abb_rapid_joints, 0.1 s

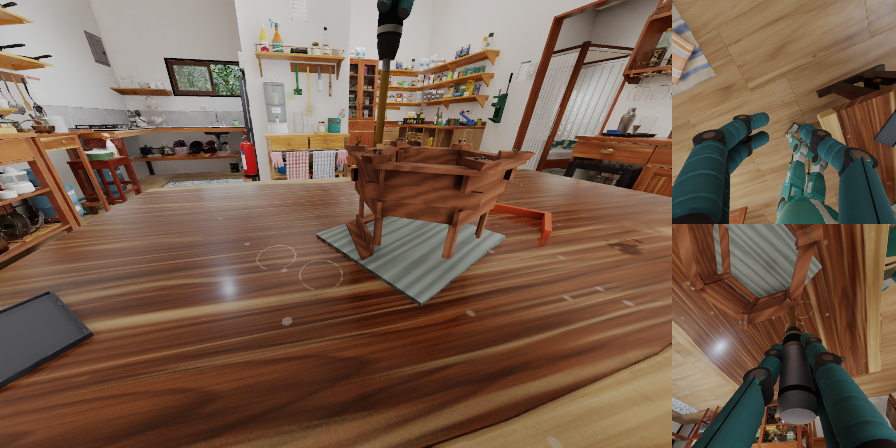R joints -29 108 84 114 -64 97 91, 370 -357 363, 23 11 -97, -63 78 -6, 18, tips 0 -7 154, 12 27 158, -12 29 158. L joints 55 105 -19 88 105 -104 133, 419 524 291, 0 0 -100, 55 -83 0, 33, tips 0 26 146, 12 -24 147, -12 -24 146. Torso joints 425. Base. Head -44 25. Camera 168 -64 231, 65 -63 -42, -69 -72 0
T_ROB_R: MoveAbsJ [-28.8,107.5,83.7,114.1,-63.8,97.4,91.1], vmax, fine, tool0;
T_ROB_R: g_MoveTo 18.0;
T_ROB_R: Set_thumb [0.0,-7.0,154.2];
T_ROB_R: Set_index [11.5,27.2,157.9];
T_ROB_R: Set_middle [-11.5,29.0,157.7];
T_ROB_L: MoveAbsJ [55.1,105.2,-18.6,88.4,104.6,-104.5,133.4], vmax, fine, tool0;
T_ROB_L: g_MoveTo 33.1;
T_ROB_L: Set_thumb [0.0,26.0,145.8];
T_ROB_L: Set_index [11.5,-24.4,147.1];
T_ROB_L: Set_middle [-11.5,-24.1,146.3];
Set_torso [425.0];
Set_base [0.0,0.0,0.0];
Set_head [-43.9,24.9];

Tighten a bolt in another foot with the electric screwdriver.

T_ROB_R: MoveAbsJ [-28.7,106.8,83.5,114.8,-64.0,97.3,91.1], vmax, fine, tool0;
T_ROB_R: g_MoveTo 3.5;
T_ROB_R: Set_thumb [2.0,59.0,103.2];
T_ROB_R: Set_index [9.5,-26.3,138.9];
T_ROB_R: Set_middle [-13.5,-28.0,137.7];
T_ROB_L: Set_thumb [0.0,25.9,145.9];
T_ROB_L: Set_index [11.5,-24.5,147.0];
T_ROB_L: Set_middle [-11.5,-24.0,146.3];
